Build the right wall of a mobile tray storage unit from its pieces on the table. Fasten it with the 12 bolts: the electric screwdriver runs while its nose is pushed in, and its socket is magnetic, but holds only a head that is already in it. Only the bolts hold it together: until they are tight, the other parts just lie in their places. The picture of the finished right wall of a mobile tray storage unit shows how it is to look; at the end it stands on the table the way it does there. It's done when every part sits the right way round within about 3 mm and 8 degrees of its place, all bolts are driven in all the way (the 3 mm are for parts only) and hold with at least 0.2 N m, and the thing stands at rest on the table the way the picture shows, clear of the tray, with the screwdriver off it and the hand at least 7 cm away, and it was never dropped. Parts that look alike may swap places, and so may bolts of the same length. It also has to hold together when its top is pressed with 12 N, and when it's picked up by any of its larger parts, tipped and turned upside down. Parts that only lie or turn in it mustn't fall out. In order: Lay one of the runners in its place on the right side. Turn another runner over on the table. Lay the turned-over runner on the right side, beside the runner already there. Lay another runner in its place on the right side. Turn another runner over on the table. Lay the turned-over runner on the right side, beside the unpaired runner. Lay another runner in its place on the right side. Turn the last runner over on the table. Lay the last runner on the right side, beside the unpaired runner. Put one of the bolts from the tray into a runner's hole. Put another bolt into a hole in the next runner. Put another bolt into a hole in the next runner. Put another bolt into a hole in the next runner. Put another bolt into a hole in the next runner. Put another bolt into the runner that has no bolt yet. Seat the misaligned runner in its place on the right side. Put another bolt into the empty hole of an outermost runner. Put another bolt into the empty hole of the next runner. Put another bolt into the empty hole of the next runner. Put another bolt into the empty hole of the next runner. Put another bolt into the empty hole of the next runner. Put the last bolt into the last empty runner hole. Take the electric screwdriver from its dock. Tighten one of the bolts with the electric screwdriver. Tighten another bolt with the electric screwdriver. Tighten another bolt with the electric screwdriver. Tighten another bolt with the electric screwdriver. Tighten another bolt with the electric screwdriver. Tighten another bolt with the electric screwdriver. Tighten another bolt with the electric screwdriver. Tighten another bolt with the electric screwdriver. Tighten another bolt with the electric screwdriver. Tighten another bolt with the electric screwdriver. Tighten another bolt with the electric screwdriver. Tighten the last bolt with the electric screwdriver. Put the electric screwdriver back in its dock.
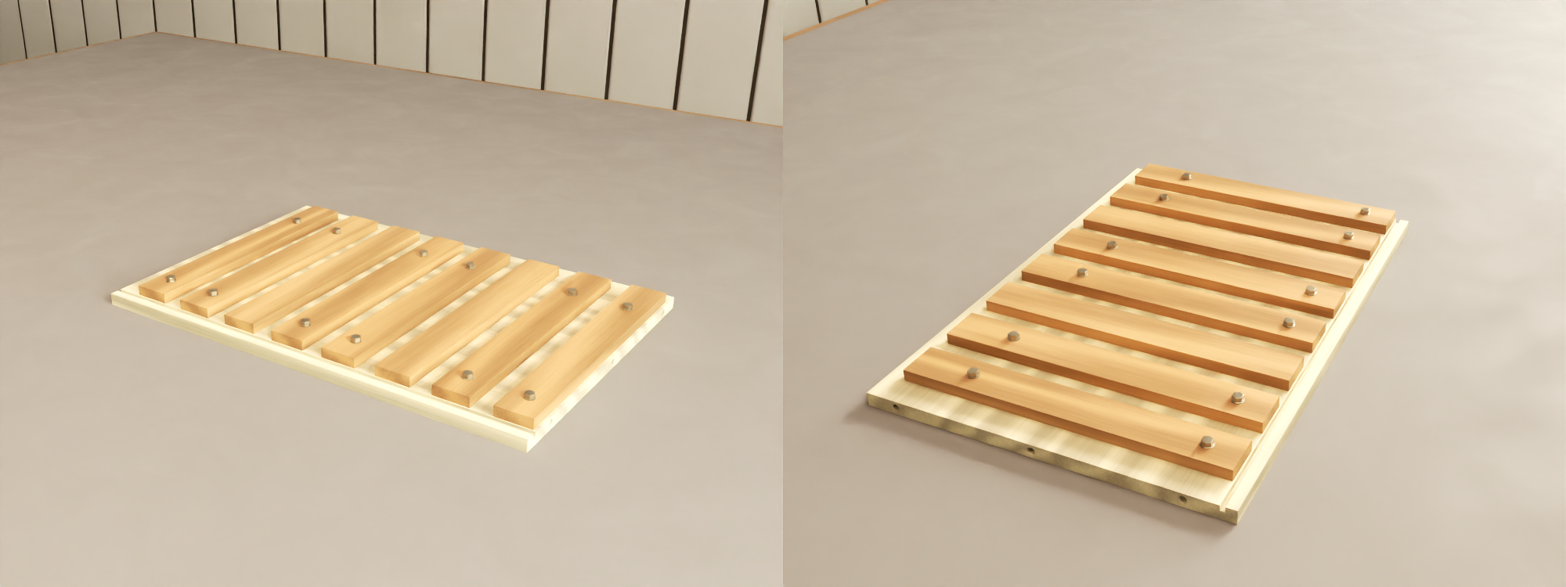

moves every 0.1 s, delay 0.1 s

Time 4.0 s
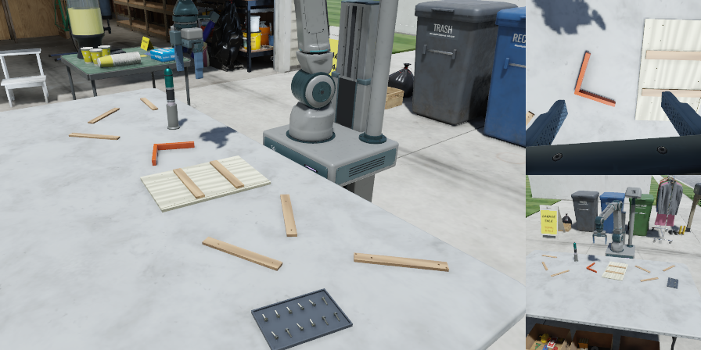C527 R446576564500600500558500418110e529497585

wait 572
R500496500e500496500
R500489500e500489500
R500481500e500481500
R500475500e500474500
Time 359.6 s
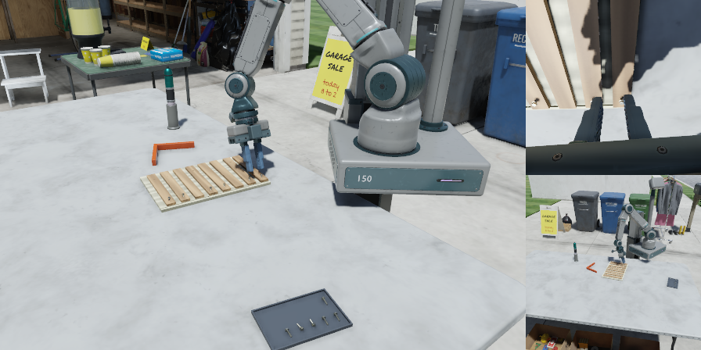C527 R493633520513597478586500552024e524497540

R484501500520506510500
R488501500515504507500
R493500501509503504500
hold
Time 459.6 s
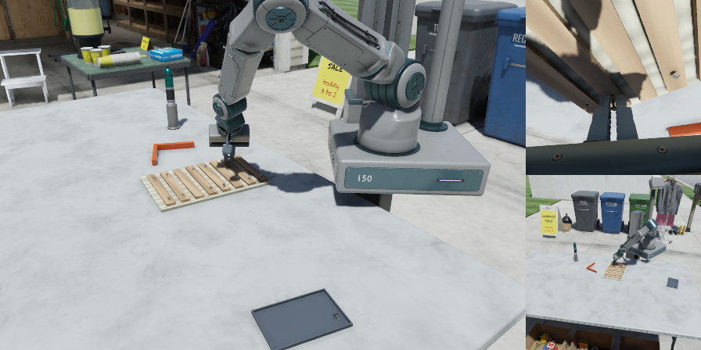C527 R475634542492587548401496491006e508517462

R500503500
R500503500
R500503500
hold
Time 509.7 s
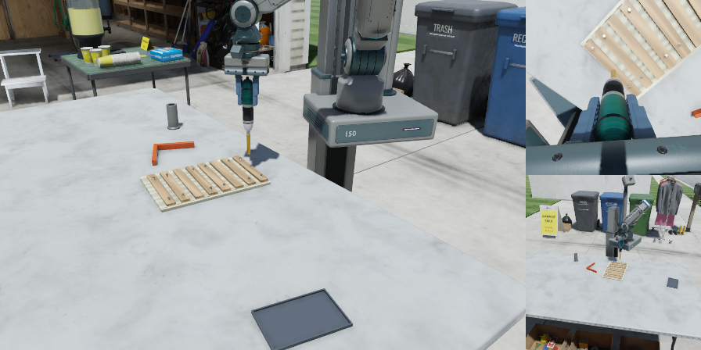C527 R493590527499600500401499517030e573492521

R511519483
R505516492
R501509499
R500503500500500500500
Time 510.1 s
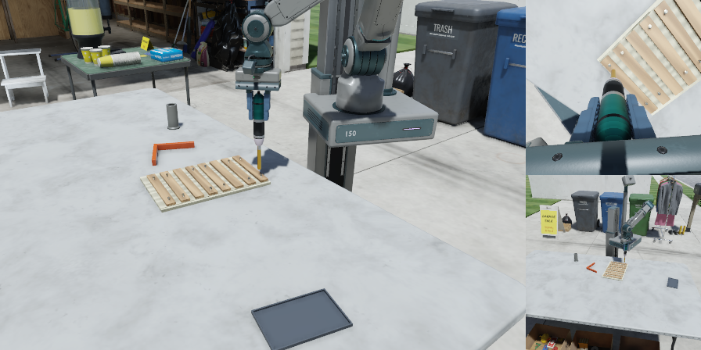C527 R498597521500600500401500517030e574495517

hold
hold
hold
hold
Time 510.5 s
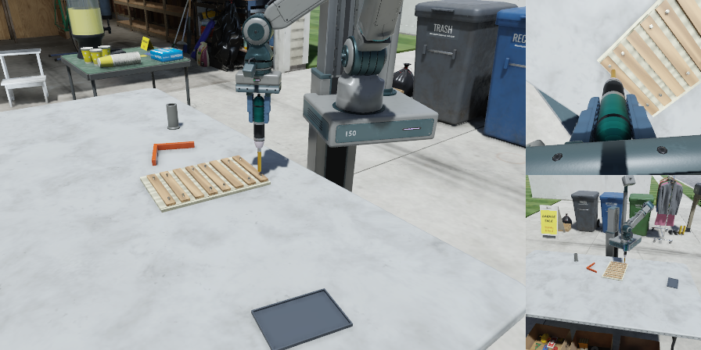C527 R497598521500600500401500517030e574495517

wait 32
R501500498
R503500495
R503500493
R503500494
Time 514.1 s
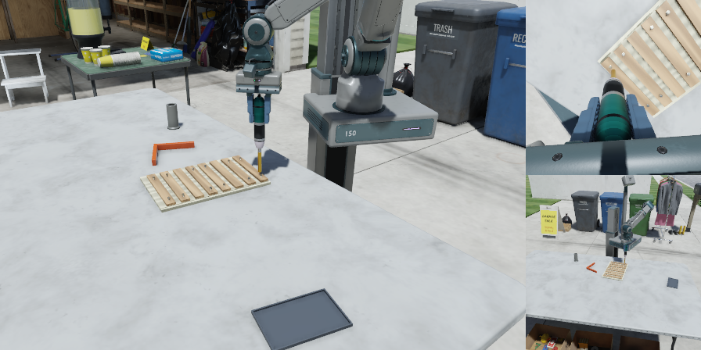C527 R498598520500600500401500517030e575496517

R502501496
R501502498
R500504500
R500505501
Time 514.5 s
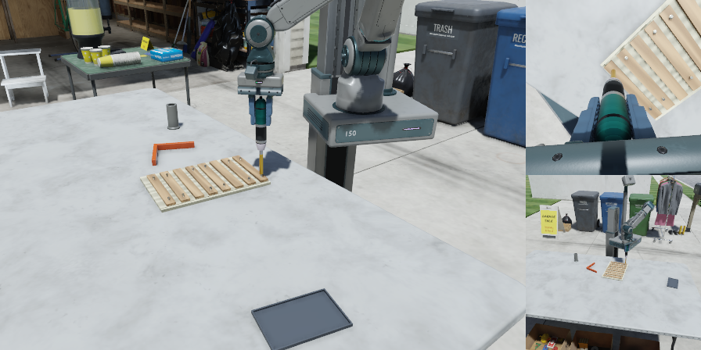C527 R499599518500600500401500517030e575496516

R500506500
R500508500
R500507500
hold
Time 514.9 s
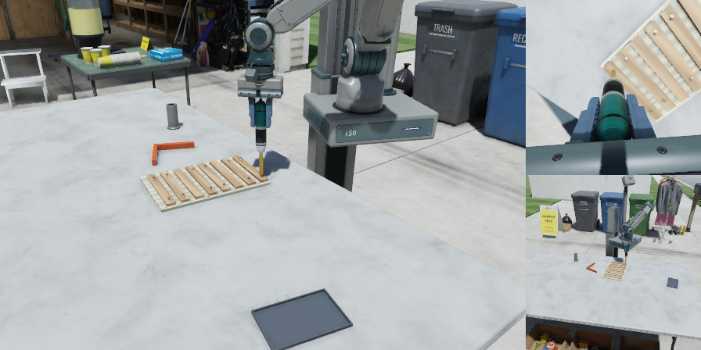C527 R499600518500600500401500517030e574497515

hold
R500504500
hold
hold
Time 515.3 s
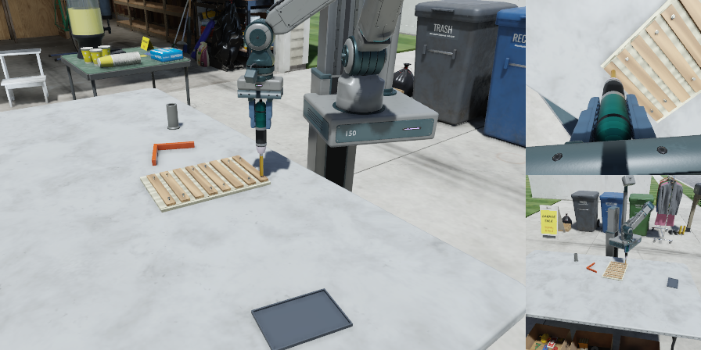C527 R499600518500600500401500517030e574497515

hold
hold
hold
R500504500
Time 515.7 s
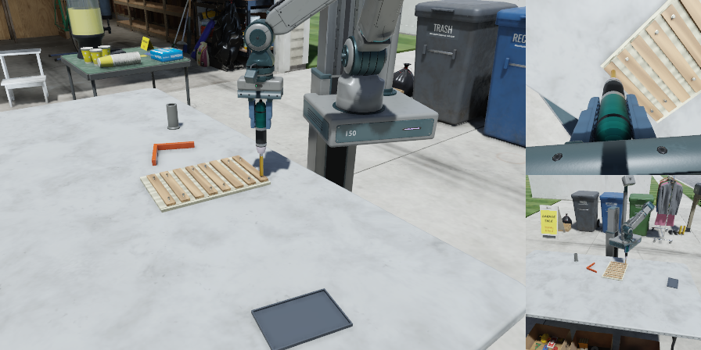C527 R499601518500600500401500517030e574497515

hold
hold
hold
hold
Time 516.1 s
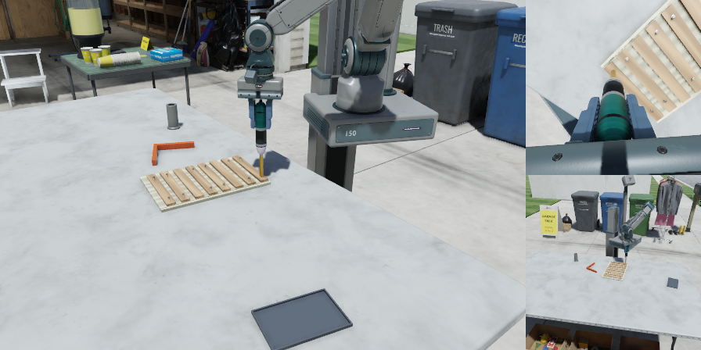C527 R499601518500600500401500517030e574497515

hold
hold
R501504500
hold
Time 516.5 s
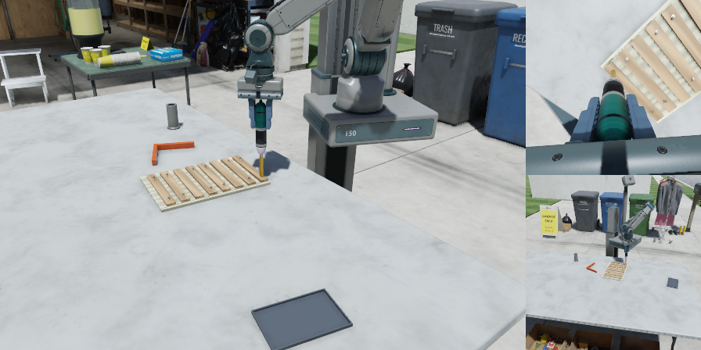C527 R499601518500600500401500517030e574497515

hold
hold
hold
R501504500
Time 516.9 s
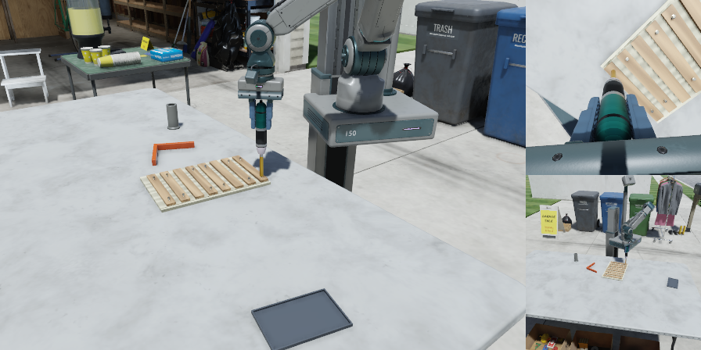C527 R499601518500600500401500517030e574497515

hold
R500504500
hold
hold
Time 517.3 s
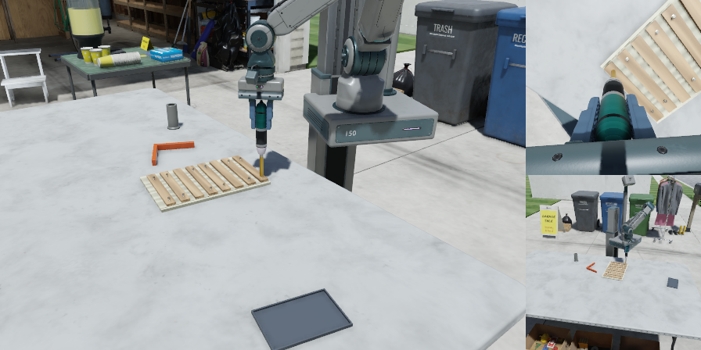C527 R499601518500600500401500517030e574497515

hold
hold
R500504499
hold
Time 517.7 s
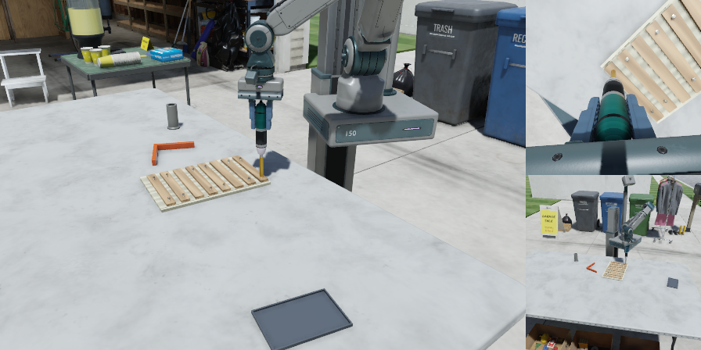C527 R499601518500600500401500517030e574497515

hold
hold
hold
R501504500
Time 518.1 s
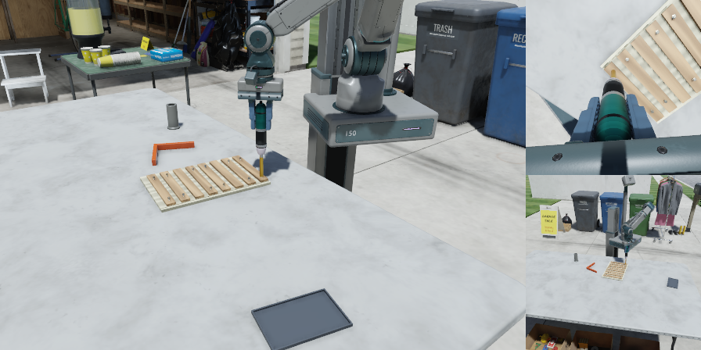C527 R499601518500600500401500517030e574497515

hold
hold
hold
hold
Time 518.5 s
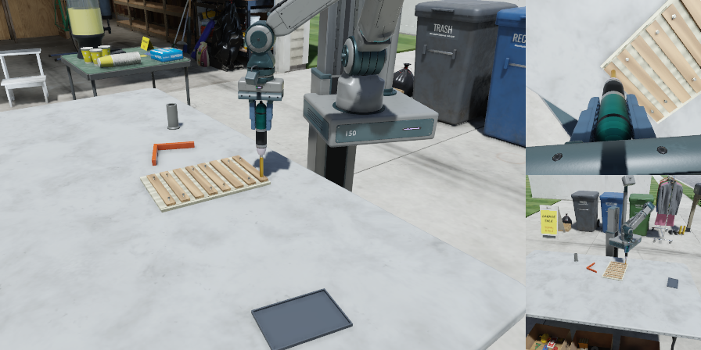C527 R499601518500600500401500517030e574497515

hold
hold
hold
hold
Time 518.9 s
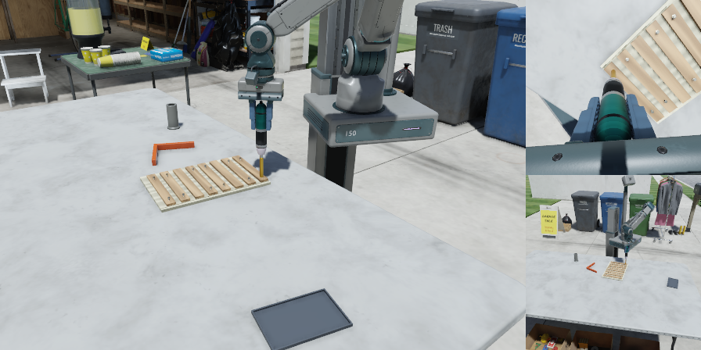C527 R499602518500600500401500517030e574497515

hold
hold
hold
hold
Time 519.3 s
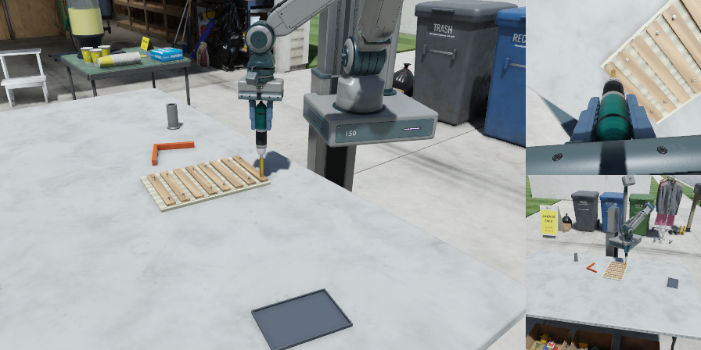C527 R499602518500600500401500517030e574497515

hold
hold
hold
hold
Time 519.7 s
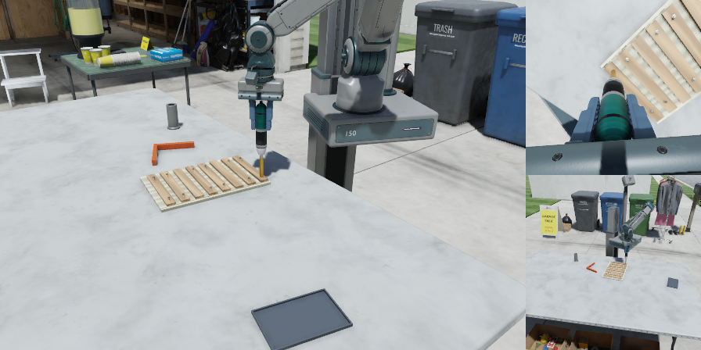C527 R499602518500600500401500517030e574497515

hold
hold
R498503499501500499500
R493502496503500495500
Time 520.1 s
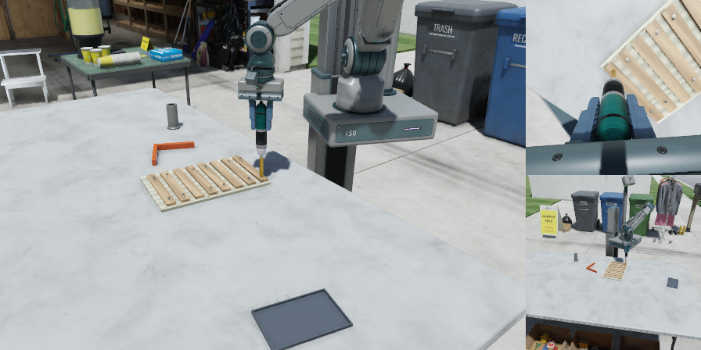C527 R499602518500600500401500517030e574498515

R488502493505500491500
R486503492506501489500
R485505491507501489500
R485506491507500489500
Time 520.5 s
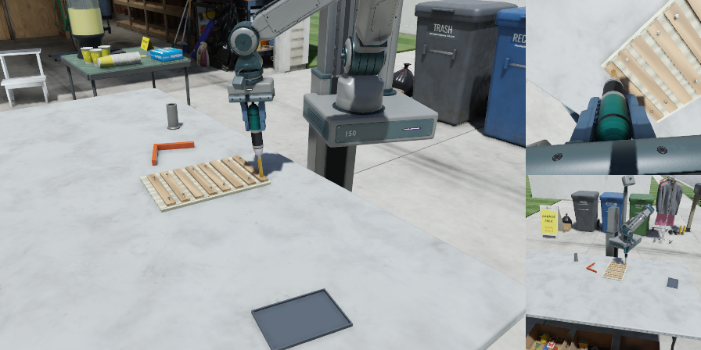C527 R494601515513599508402512518030e563506509

R484507491506500488500
R483507492506500488500
R485508492505500490500
R488508493505499492500
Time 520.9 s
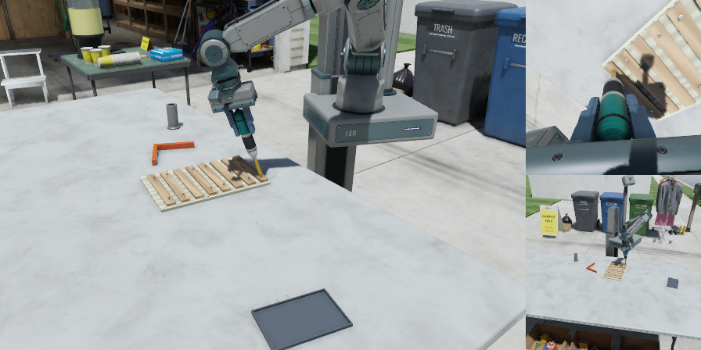C527 R487603512532593518406528520030e548516505

R491506494503499494500
R493503496502500497500
R496500498500500499500
R497497498
